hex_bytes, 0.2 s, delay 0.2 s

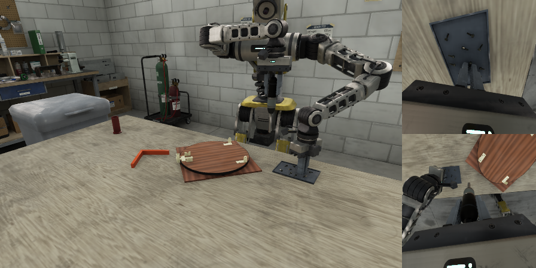R 255 189 873, 1 100 -1, -87 1 49, 31. L 357 466 769, -1 100 0, 88 1 48, 8. Base. Camera 481, -1 37 93, 100 4 0

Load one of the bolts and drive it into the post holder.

800800800800800800CFC8008017F3800800800FF0800800800
